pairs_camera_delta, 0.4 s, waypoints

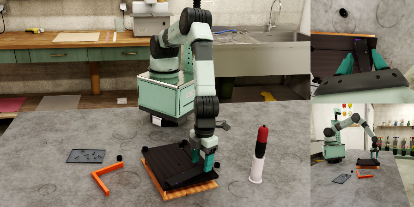R 166 214 1070, 0 91 41, 55 34 -76, 56. Camera 712, 0 -92 -40

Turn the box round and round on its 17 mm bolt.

position x=+0 y=+16 z=+4 rotation rx=+0.0 ry=+1.8 rz=+0.8 grip=-6
